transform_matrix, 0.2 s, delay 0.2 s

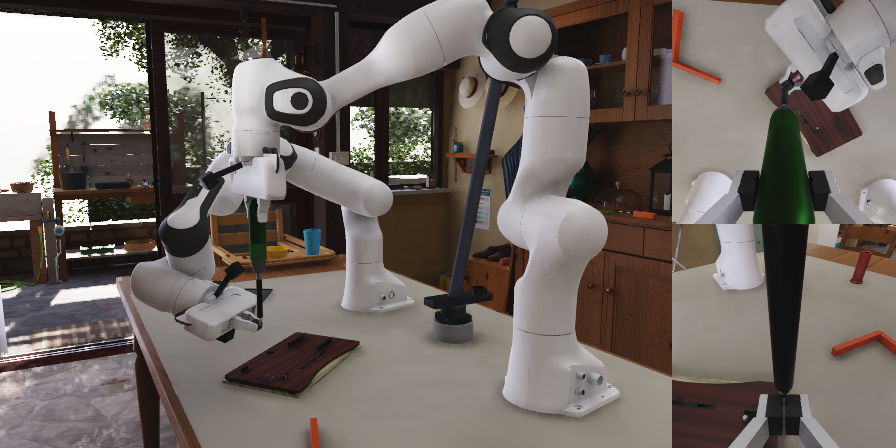R 545 90 138, -68 68 -26, 71 71 1, 2. L 536 99 358, 2 0 -100, 6 -100 0, 33. Camera 863 1145 487, -42 -90 -14, -90 43 -1
right matrix: -0.190 0.708 -0.680 0.545 0.183 0.706 0.684 0.090 0.965 0.006 -0.263 0.138; gripper: 0.002
left matrix: 0.998 0.063 0.021 0.536 0.063 -0.998 0.000 0.099 0.021 0.001 -1.000 0.358; gripper: 0.033

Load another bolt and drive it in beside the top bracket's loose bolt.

right matrix: -0.190 0.708 -0.680 0.545 0.182 0.706 0.684 0.090 0.965 0.006 -0.264 0.139; gripper: 0.000
left matrix: 0.998 0.063 0.021 0.536 0.063 -0.998 0.000 0.099 0.021 0.001 -1.000 0.352; gripper: 0.000
